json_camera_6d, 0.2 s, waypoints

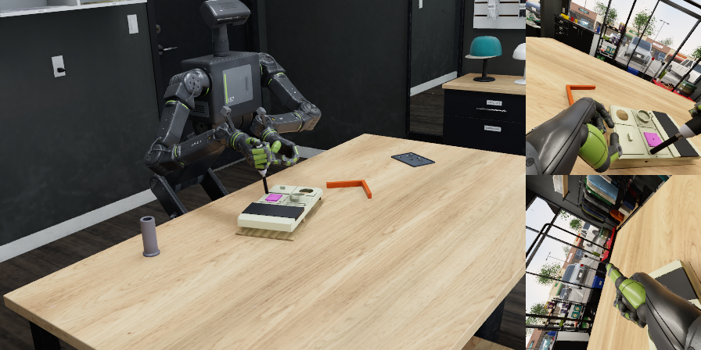R 45 -81 1803, 95 -3 -30, -22 62 -75, 0, tips 66 95 80, 22 35 72, 5 30 66, -11 29 66, -28 40 73. L 66 -33 2028, -14 77 -62, -98 -1 21, 2, tips 18 -35 106, 18 -60 108, 7 -44 74, -10 -40 66, -22 -39 59. Base. Camera 731, -6 -94 -32
{"right": {"position": [0.045, -0.081, 1.803], "rotation": [-0.207, -0.784, -0.585, -0.219, 0.620, -0.754], "gripper": 0.000, "thumb": [0.066, 0.095, 0.080], "index": [0.022, 0.035, 0.072], "middle": [0.005, 0.030, 0.066], "ring": [-0.011, 0.029, 0.066], "little": [-0.028, 0.040, 0.073]}, "left": {"position": [0.066, -0.033, 2.028], "rotation": [-0.153, -0.632, -0.759, -0.978, -0.014, 0.208], "gripper": 0.002, "thumb": [0.018, -0.035, 0.106], "index": [0.018, -0.060, 0.108], "middle": [0.007, -0.044, 0.074], "ring": [-0.010, -0.040, 0.066], "little": [-0.022, -0.039, 0.059]}, "base": [0.000, 0.000, 0.000]}

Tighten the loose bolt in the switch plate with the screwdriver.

{"right": {"position": [0.045, -0.088, 1.799], "rotation": [-0.196, -0.787, -0.585, -0.220, 0.617, -0.756], "gripper": 0.000, "thumb": [0.064, 0.096, 0.080], "index": [0.022, 0.037, 0.065], "middle": [0.005, 0.034, 0.060], "ring": [-0.011, 0.031, 0.061], "little": [-0.028, 0.041, 0.071]}, "left": {"position": [0.066, -0.033, 2.028], "rotation": [-0.153, -0.632, -0.759, -0.978, -0.014, 0.208], "gripper": 0.001, "thumb": [0.018, -0.035, 0.106], "index": [0.018, -0.059, 0.108], "middle": [0.007, -0.043, 0.074], "ring": [-0.010, -0.040, 0.066], "little": [-0.021, -0.039, 0.059]}, "base": [0.000, 0.000, 0.000]}
